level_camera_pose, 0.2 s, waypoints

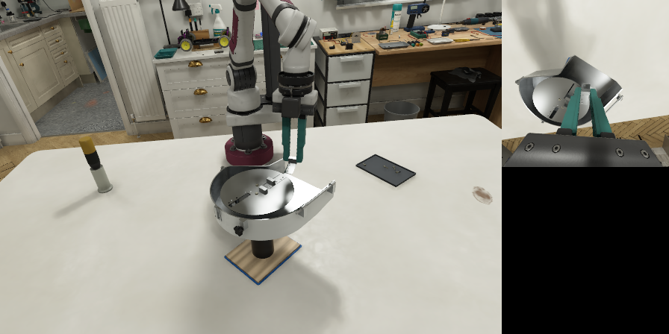R 57 372 587, -6 99 -9, 94 2 -33, 17. Camera 613, -5 56 83, 100 9 0
R514593397494599491594502467017

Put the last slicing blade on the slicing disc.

R502593390492599489585501448000
